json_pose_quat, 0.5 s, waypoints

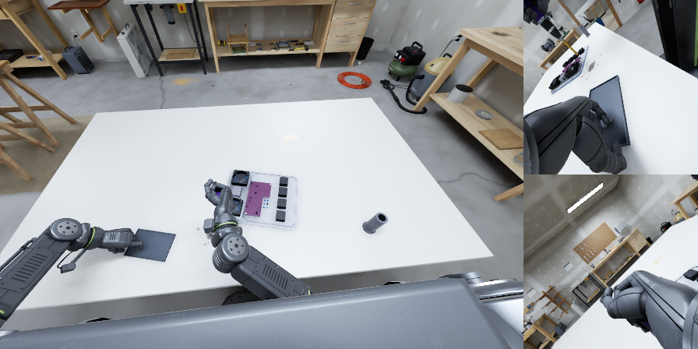R 424 124 1005, 65 76 -9, 76 -65 0, 0, tips 29 55 86, 17 33 55, 5 30 58, -7 25 56, -18 24 54. L 344 431 769, -2 10 -100, -18 98 10, 19, tips 14 -18 90, 14 -62 92, 5 -37 62, -9 -34 56, -18 -33 50. Base. Head -6 54. Camera 125 -5 1454, 58 -6 -81, -10 -99 0
{"right": {"position": [0.424, 0.124, 1.005], "rotation": [0.284, -0.671, -0.307, -0.613], "gripper": 0.000, "thumb": [0.029, 0.055, 0.086], "index": [0.017, 0.033, 0.055], "middle": [0.005, 0.030, 0.058], "ring": [-0.007, 0.025, 0.056], "little": [-0.018, 0.024, 0.054]}, "left": {"position": [0.344, 0.431, 0.769], "rotation": [0.004, 0.089, -0.995, -0.050], "gripper": 0.019, "thumb": [0.014, -0.018, 0.090], "index": [0.014, -0.062, 0.092], "middle": [0.005, -0.037, 0.062], "ring": [-0.009, -0.034, 0.056], "little": [-0.018, -0.033, 0.050]}, "base": [0.000, 0.000, 0.000], "head": [-0.104, 0.942]}

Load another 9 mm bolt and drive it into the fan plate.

{"right": {"rotation": [0.283, -0.672, -0.308, -0.611], "thumb": [0.028, 0.056, 0.085], "index": [0.016, 0.039, 0.047], "middle": [0.004, 0.038, 0.044], "ring": [-0.008, 0.035, 0.044], "little": [-0.019, 0.035, 0.040]}, "left": {"position": [0.361, 0.419, 0.781], "rotation": [0.088, 0.089, -0.992, -0.009], "gripper": 0.000, "thumb": [0.015, -0.038, 0.084], "index": [0.017, -0.042, 0.084], "middle": [0.005, -0.037, 0.058], "ring": [-0.009, -0.034, 0.053], "little": [-0.017, -0.033, 0.048]}, "head": [-0.104, 0.943]}
